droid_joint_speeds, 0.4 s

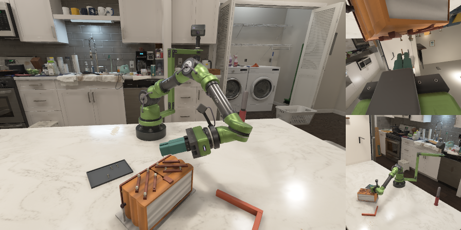R joints 0 56 -27 74 -81 118 -92, 352 -283 166, -73 -64 -25, 66 -75 3, 6. Camera 634 -599 417, -59 74 -33, 78 62 0

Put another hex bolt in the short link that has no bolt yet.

[-0.09, 0.12, 0.00, 0.06, -0.11, -0.08, 0.14, 1.00]
